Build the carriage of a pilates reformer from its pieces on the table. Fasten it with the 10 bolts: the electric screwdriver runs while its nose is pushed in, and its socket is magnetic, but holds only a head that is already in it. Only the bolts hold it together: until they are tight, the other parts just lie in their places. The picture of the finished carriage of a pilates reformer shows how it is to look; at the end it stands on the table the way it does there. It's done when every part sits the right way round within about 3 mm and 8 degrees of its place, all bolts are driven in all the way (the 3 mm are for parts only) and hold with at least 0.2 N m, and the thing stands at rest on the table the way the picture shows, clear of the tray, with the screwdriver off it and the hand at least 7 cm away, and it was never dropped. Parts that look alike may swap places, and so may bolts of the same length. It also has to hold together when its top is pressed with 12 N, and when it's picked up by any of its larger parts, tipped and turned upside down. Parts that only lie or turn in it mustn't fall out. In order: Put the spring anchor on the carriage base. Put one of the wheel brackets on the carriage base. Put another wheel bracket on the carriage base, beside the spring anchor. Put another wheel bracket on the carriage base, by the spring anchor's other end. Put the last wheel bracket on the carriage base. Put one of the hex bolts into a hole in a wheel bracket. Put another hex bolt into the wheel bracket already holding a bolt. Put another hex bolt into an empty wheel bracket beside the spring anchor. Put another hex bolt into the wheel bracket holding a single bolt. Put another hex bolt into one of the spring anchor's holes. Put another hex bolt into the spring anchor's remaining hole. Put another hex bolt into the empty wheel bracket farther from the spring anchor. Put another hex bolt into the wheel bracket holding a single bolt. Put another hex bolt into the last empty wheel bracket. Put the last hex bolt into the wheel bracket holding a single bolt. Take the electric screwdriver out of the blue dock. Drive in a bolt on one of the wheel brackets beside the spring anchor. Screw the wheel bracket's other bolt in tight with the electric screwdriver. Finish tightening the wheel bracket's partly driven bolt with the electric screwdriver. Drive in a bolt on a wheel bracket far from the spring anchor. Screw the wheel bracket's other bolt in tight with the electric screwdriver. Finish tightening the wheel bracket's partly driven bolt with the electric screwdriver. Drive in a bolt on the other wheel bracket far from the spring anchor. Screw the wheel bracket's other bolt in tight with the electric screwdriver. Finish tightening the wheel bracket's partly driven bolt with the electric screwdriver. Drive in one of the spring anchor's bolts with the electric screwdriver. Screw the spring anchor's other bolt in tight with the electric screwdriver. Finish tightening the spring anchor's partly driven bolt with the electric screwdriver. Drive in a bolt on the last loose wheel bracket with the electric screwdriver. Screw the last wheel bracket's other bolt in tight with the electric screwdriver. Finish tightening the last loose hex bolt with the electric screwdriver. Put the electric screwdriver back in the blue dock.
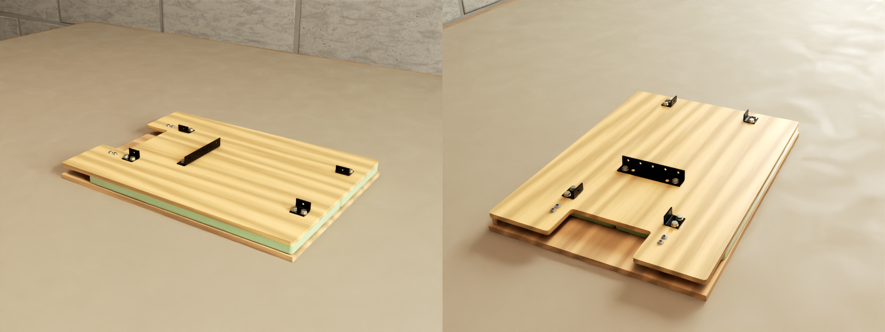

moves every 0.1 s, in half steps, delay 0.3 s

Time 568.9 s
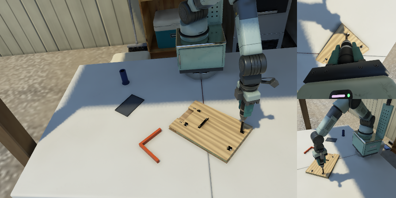C542 R570686420499600500513500401036e567574482

R502508500498500500500
hold
hold
hold
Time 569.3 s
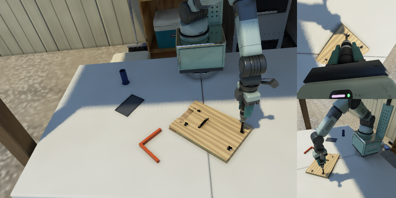C542 R570687420500600500513500401036e567574481

hold
hold
hold
hold
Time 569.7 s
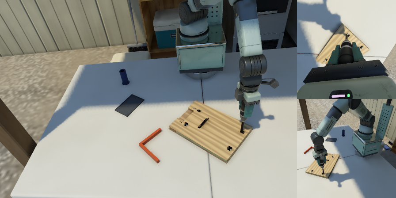C542 R570687420500600500513501401036e567574481

hold
hold
R500506500
hold
